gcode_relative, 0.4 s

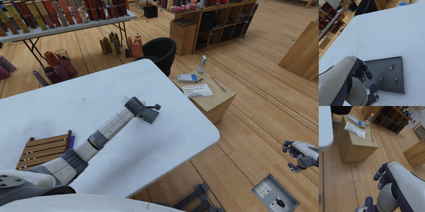R 421 -448 129, 0 0 -100, 100 0 0, 26, tips 16 18 107, 16 76 107, 6 44 75, -10 40 66, -21 39 59. L 579 214 36, -1 0 -100, -97 -25 1, 5, tips 18 -32 107, 18 -62 108, 6 -43 74, -10 -40 66, -21 -39 60. Base. Head 12 49. Camera 126 16 683, 64 14 -76, 21 -98 0

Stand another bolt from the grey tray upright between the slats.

T1 G91 G1 X0.0 Y0.0 Z0.0 A0.0 B0.0 C0.0 S26.3
T2 G91 G1 X1.5 Y-2.5 Z-2.9 A-0.3 B-0.4 C-19.2 S5.1
